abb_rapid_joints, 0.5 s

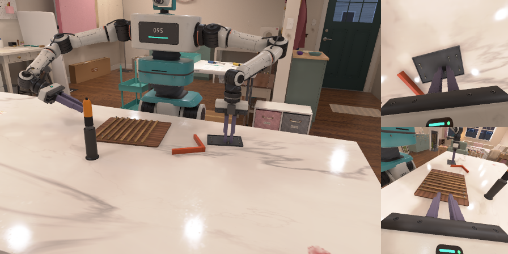R joints 70 54 -96 63 -26 83 -114, 450 -230 97, -22 87 -44, 97 24 0, 25. L joints 59 82 -81 114 -105 70 -138, 361 406 16, 3 0 -100, -14 99 0, 13. Torso joints 341. Base. Camera 1454 561 495, -89 -26 -37, -30 95 4
T_ROB_R: MoveAbsJ [70.1,54.4,-95.7,63.3,-26.2,82.9,-114.0], vmax, fine, tool0;
T_ROB_R: g_MoveTo 24.5;
T_ROB_L: MoveAbsJ [58.5,82.0,-81.2,113.6,-104.6,69.9,-137.8], vmax, fine, tool0;
T_ROB_L: g_MoveTo 13.0;
Set_torso [340.6];
Set_base [0.0,0.0,0.0];

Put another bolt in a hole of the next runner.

T_ROB_L: MoveAbsJ [58.4,82.0,-81.3,113.3,-104.6,69.7,-137.9], vmax, fine, tool0;
T_ROB_L: g_MoveTo 0.0;
